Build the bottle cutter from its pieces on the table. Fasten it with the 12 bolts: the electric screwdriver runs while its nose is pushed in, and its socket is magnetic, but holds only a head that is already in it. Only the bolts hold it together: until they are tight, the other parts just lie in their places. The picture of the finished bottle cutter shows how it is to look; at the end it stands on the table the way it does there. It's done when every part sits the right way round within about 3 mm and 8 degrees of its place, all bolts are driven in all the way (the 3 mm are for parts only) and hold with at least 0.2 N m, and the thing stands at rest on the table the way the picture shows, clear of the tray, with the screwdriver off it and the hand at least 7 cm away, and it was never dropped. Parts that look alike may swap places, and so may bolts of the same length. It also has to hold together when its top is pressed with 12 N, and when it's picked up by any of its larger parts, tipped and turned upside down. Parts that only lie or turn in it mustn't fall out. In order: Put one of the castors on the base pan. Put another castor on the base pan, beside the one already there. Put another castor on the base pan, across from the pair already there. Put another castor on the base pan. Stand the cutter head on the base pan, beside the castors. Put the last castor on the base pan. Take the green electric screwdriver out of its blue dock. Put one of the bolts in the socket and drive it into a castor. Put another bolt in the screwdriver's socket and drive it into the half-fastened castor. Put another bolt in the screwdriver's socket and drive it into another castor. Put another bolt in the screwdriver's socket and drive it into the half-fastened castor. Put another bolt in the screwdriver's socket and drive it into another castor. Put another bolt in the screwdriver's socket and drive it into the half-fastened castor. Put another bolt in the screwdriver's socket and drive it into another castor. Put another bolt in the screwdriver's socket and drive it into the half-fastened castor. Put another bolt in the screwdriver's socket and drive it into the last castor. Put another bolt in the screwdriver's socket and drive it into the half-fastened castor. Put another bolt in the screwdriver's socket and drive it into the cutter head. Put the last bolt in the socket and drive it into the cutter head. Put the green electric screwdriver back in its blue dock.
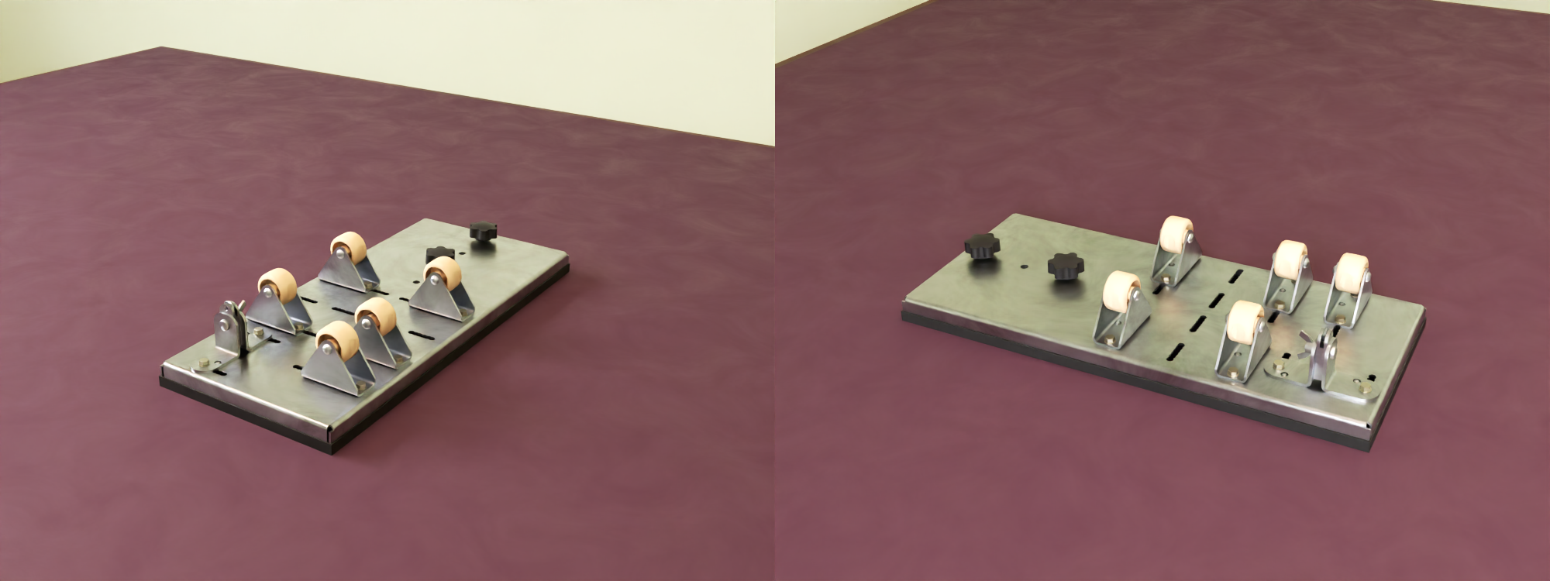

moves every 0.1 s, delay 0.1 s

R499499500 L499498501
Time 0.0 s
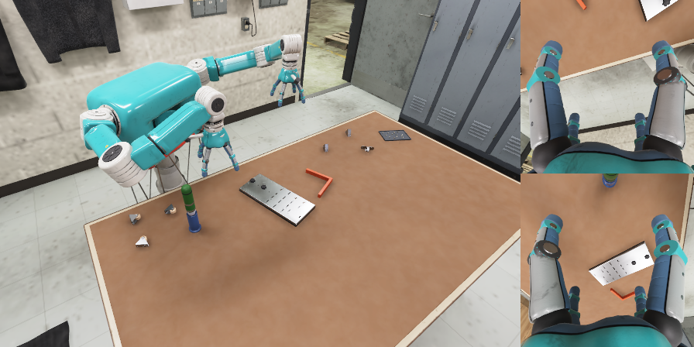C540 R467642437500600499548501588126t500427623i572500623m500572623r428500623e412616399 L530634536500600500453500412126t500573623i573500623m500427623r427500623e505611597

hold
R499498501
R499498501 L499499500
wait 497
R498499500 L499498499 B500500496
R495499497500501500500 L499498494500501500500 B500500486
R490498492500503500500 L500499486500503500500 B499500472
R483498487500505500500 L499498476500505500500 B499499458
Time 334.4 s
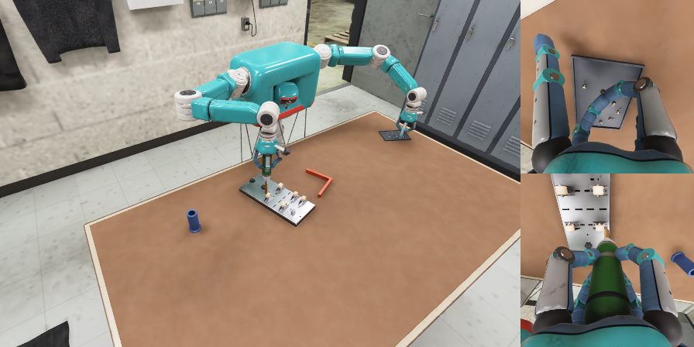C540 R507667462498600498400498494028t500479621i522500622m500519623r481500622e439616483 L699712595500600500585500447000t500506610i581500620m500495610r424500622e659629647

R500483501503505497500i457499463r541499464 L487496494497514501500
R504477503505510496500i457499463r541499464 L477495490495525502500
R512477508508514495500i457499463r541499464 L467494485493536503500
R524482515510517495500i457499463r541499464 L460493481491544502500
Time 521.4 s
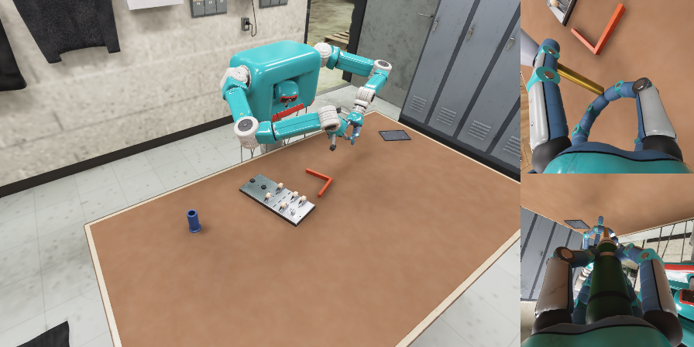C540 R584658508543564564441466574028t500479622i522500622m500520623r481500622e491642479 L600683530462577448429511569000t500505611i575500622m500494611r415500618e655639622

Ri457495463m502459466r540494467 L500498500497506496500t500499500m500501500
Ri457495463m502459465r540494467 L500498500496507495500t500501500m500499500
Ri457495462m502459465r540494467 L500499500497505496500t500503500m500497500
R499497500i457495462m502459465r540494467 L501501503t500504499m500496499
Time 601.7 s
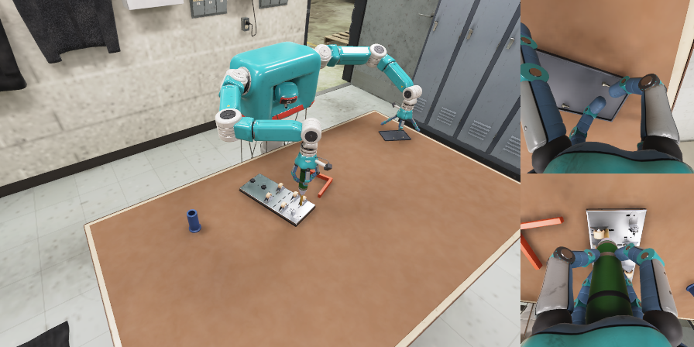C540 R543680457498600498400497494028t500479621i522500622m500520623r481500622e474631475 L697713603500600500535500594011t500512611i596500609m500488611r405500610e658630656

Ri457495463m501459467r541495465
Ri457495462m501459466r541495464
Rt500531479i457495462m501459466r541495465
Ri457495462m501459466r541495465
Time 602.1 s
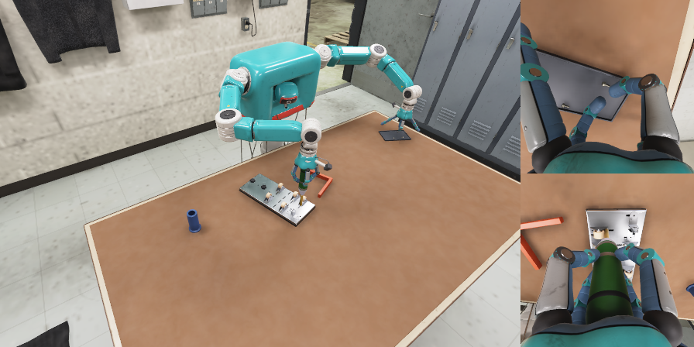C540 R543680457498600498400497494028t500479621i522500622m500520623r481500622e474631475 L697713603500600500535500594011t500512611i596500609m500488611r405500610e658630656

Ri457495462m501459466r541495464
Ri457495462m501459466r541495464
R499506501t500530480i457495462m501459466r541495465
Ri457495462m501459466r541495465
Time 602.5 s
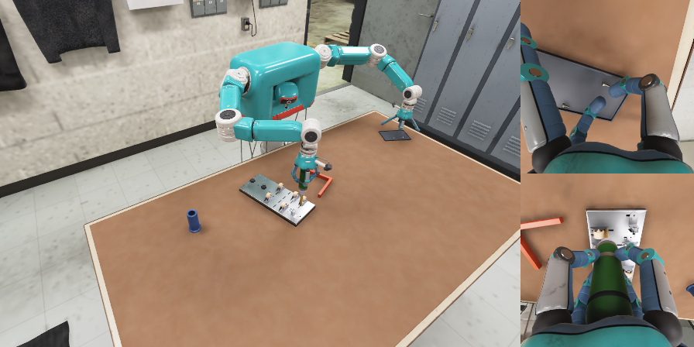C540 R543680457498600498400497494028t500479621i522500622m500520623r481500622e474631475 L697713603500600500535500594011t500512611i596500609m500488611r405500610e658630656

Ri457495462m501459466r541495465
Rt500531479i457495462m501459466r541495465
Ri457495462m501459466r541495465
Ri457495462m501459466r541495464
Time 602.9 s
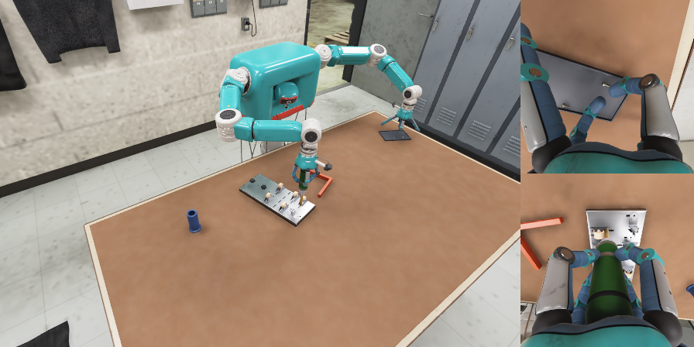C540 R543680457498600498400497494028t500479621i522500622m500520623r481500622e474631475 L697713603500600500535500594011t500512611i596500609m500488611r405500610e658630656

Rt500530480i457495462m501459466r541495465
Ri457495462m501459466r541495465
Ri457495462m501459466r541495464
Rt500531479i457495462m501459466r541495465
Ri457495462m501459466r541495465
Ri457495462m501459466r541495465
Rt500530480i457495462m501459466r541495465
Ri457495462m501459466r541495465
Ri457495462m501459466r541495465
Rt500531479i457495462m501459466r541495465
Ri457495462m501459466r541495465
Ri457495462m501459466r541495465
Rt500530480i457495462m501459466r541495465
Ri457495462m501459466r541495465
Ri457495463m501459466r541495465
Rt500531479i457495462m501459466r541495465
Ri457495462m501459466r541495465
Ri457495462m501459466r541495465
Rt500530480i457495462m501459466r541495465
Ri457495462m501459466r541495465
Ri457495463m501459466r541495465
Rt500531479i457495462m501459466r541495465
Ri457495462m501459466r541495465
Ri457495463m501459466r541495465
Rt500530480i457495463m501459466r541495465
Ri457495462m501459466r541495465
Ri457495463m501459466r541495465
Rt500531479i457495462m501459466r541495465
R498505501i457496462m501459466r541495465 L500499500
R498499501i457496463m501459466r541495465 L500503499501499499500
R499492501t500530480i457496463m501459466r541495465 L500508498502498499500
R499482501i457496462m501459465r541495464 L501510498503498499500
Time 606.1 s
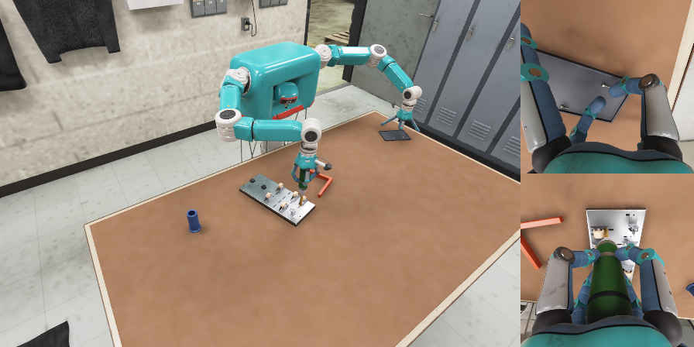C540 R543679457497600498400497494028t500479621i522500622m500520623r481500622e474631475 L697714603501600501534499594011t500512611i596500609m500488611r405500610e658631656

R499474500t500531478i457496462m501459465r541495464 L501509499502498499500
R500471501i457496462m501459465r541495464 L500506500
R500476501t500531479i457496462m501459465r541495464 L499505501
R499483501i457496462m501459465r541495464 L499505501
